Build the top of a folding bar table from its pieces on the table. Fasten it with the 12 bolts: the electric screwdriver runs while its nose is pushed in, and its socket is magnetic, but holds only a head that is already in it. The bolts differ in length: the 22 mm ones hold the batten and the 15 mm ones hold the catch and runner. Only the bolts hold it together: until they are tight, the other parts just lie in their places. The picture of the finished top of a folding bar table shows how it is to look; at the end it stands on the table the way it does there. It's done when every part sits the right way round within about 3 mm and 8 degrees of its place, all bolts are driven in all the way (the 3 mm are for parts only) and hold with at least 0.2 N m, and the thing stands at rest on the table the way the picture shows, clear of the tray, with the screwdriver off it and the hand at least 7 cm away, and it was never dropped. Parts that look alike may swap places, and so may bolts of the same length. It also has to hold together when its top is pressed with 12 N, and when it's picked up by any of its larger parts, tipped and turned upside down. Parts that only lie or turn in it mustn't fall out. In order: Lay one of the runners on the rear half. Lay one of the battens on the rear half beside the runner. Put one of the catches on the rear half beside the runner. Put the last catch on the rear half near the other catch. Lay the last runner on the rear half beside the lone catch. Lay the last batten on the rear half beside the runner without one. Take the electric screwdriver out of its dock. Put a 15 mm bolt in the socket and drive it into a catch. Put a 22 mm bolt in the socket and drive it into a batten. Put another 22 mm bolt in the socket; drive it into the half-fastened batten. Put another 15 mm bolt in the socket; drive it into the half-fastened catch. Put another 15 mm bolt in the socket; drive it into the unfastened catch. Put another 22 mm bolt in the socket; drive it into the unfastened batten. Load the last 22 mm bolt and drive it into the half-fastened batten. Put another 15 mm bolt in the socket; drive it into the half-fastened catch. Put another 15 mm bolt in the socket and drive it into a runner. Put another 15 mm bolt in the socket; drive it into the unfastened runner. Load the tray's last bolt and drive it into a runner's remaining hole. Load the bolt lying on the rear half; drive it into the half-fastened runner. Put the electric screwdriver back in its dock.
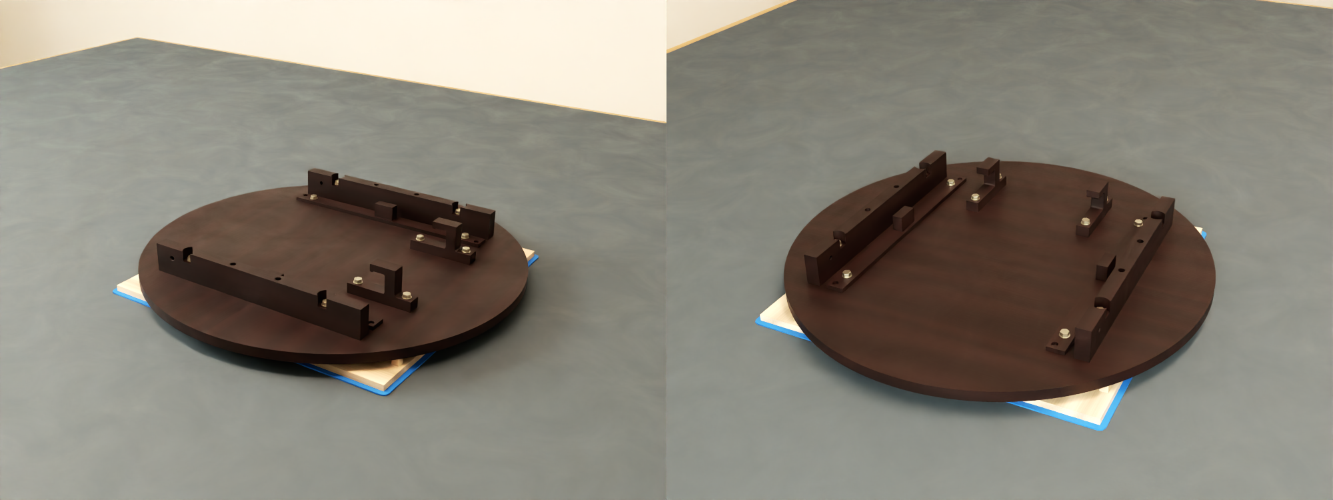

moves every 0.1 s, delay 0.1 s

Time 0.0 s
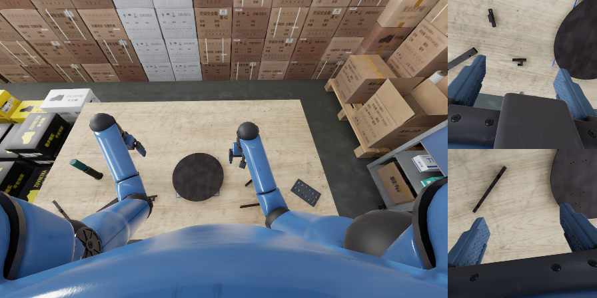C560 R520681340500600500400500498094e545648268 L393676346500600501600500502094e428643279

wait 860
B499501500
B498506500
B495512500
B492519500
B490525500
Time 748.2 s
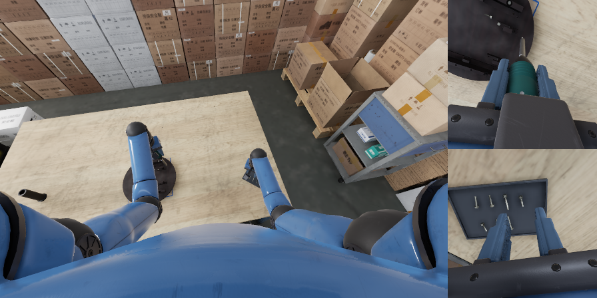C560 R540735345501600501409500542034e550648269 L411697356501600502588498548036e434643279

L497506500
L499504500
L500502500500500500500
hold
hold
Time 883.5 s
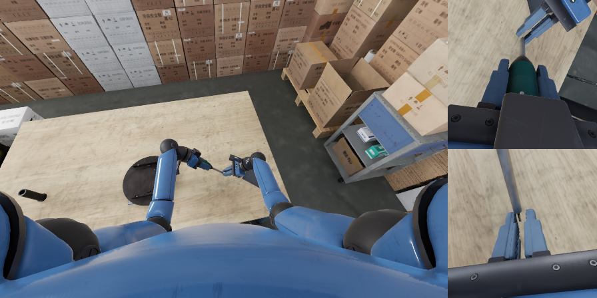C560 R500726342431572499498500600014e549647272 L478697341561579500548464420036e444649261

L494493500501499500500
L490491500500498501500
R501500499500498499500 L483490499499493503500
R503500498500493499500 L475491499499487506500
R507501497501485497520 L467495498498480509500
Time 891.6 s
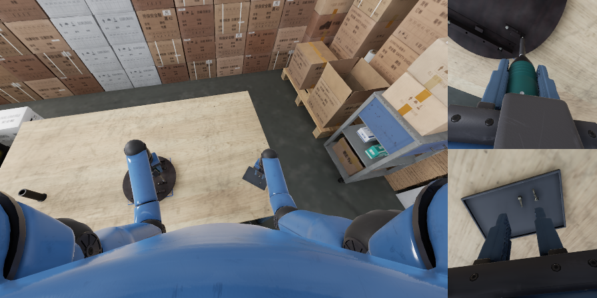C560 R553736343499600499581500441034e553648268 L414701334500600500586500551036e440649259

R500506499 L500504498
R500508500 L500503499
R500510500 L500502500
R500511500 L500502500
R500511499 L500501500
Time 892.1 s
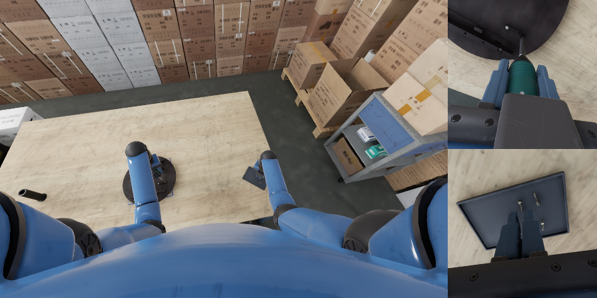C560 R552740343499600499581500441008e553648271 L414703333500600500586500551036e440650258

R500508499 L500501500
R500505500 L500501500
R500503500
L501500499
L501501499
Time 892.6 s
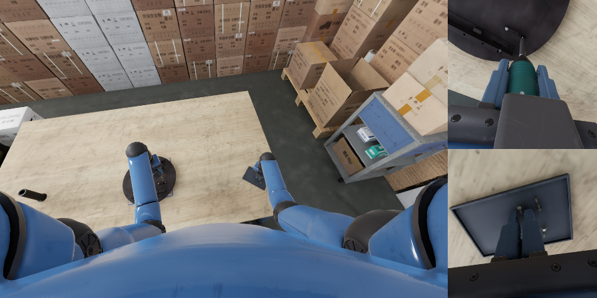C560 R552744342499600499581500441008e553647273 L414704333500600500586500551036e440650258

hold
hold
hold
hold
hold
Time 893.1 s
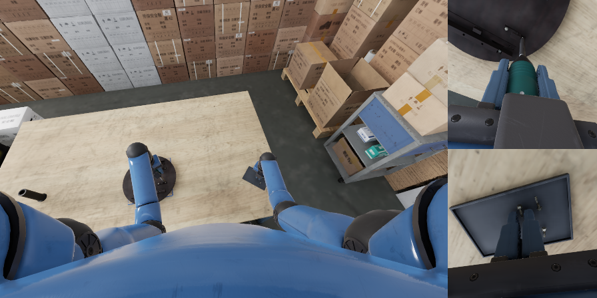C560 R552744342499600499581500441008e553647273 L414705333500600500586500551036e440650258

hold
hold
hold
hold
hold
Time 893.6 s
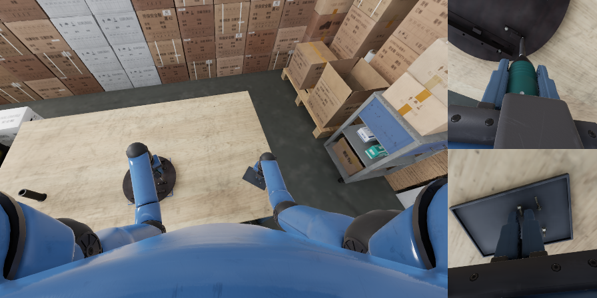C560 R552744342499600499581500441008e553647273 L414705333500600500586500551036e440650258

hold
hold
hold
hold
R501500500 L500500500
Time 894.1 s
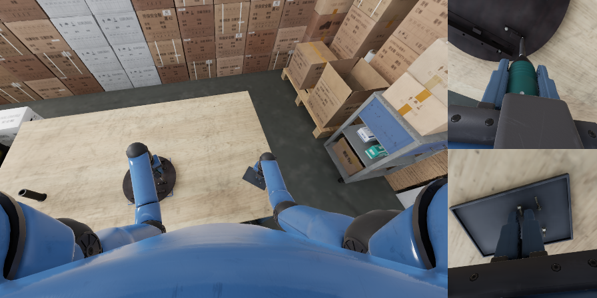C560 R552744342499600499581500441008e553647273 L414705333500600500586500551036e440650258

R501502500 L500501500
R500503500 L500502500
R500503500 L500503500
R500503500 L500503500
L500503499
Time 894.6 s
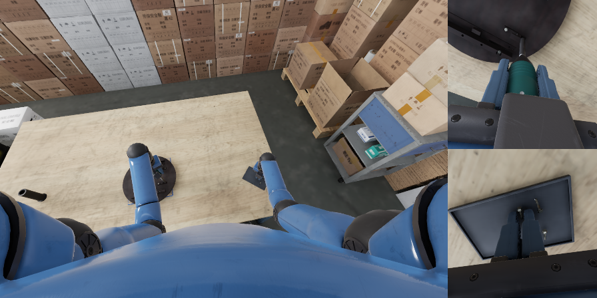C560 R552745343499600499581500441008e553647274 L414706333500600500586500551036e440650258

R500501500 L500504499
R500501500500500500492 L500504499
L500504500
L500504500
L500504500
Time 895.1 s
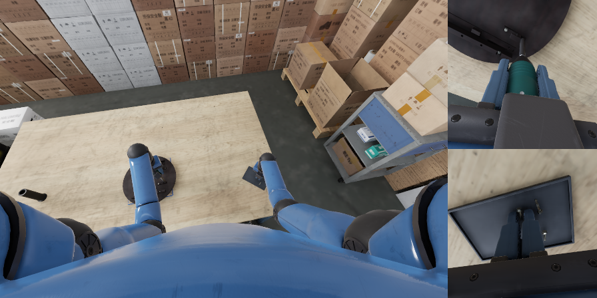C560 R552745343499600499581500441006e553647275 L414707334500600500586500551036e440650259

hold
hold
hold
hold
hold
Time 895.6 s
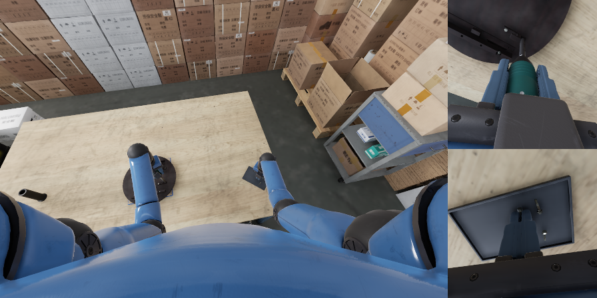C560 R552745343499600499581500441002e553647275 L414707334500600500586500551036e440650259

hold
hold
hold
hold
hold
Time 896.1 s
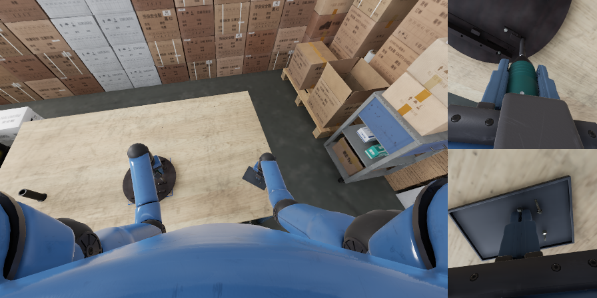C560 R552745343499600499581500441002e553647275 L414707334500600500586500551036e440650259

hold
hold
hold
hold
hold
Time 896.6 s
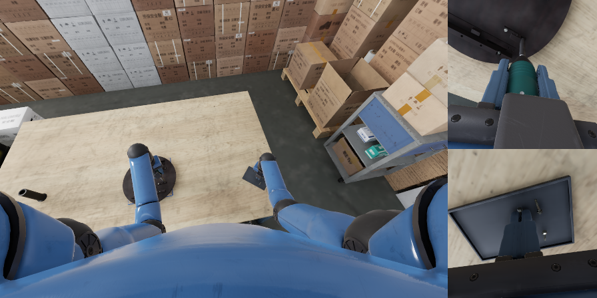C560 R552745343499600499581500441002e553647275 L414707334500600500586500551036e440650259

hold
hold
hold
R500500500
R500498500 L500503499
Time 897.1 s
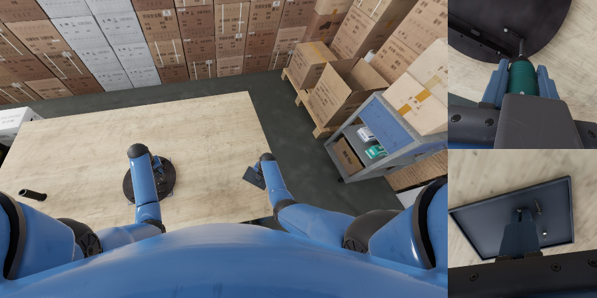C560 R552745343499600499581500441002e553647274 L414707334500600500586500551036e440650259

R500494500
R500487500
R500482499500502500500
R498482500501507499500
R495484500502514498500 L500503500
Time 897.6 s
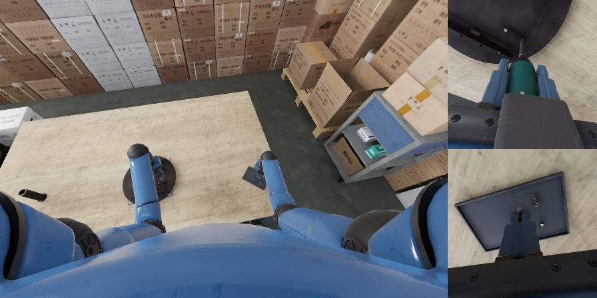C560 R552738343499600500578500438002e552648269 L414707334500600500586500551036e440650259

R491488501502524496500
R488493501503532495500
R486496501504536494500
R486497500503538493500 L500503499
R486497499502540493500
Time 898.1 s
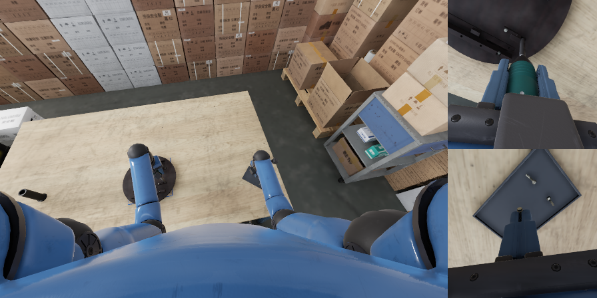C560 R547735343509600503537499407002e550649266 L414707334500600500586500551036e440650259

R485497499501541493500
R485497498499540493500
R485497498498539493500
R484497497497540493500
R483497497496542493500 L500503499
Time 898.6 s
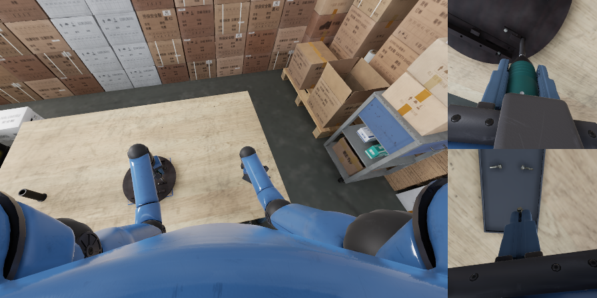C560 R539733342521597490463499407002e546646274 L414708334500600500586500551036e440650259

R483496497495541494500
R483496496494539495500
R482496496494540496500 L500503500
R481496497493541496500
R480496497492540497500
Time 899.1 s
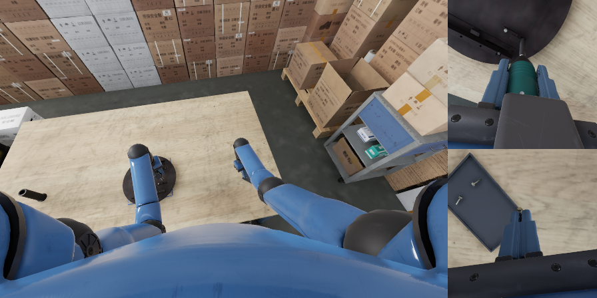C560 R528731339512592463405499467002e539636295 L414708334500600500586500551036e440650259

R480496498493539499500
R479496498493540501500 L500503499
R478496499492542502500
R478496500492541502500
R479497501493539503500
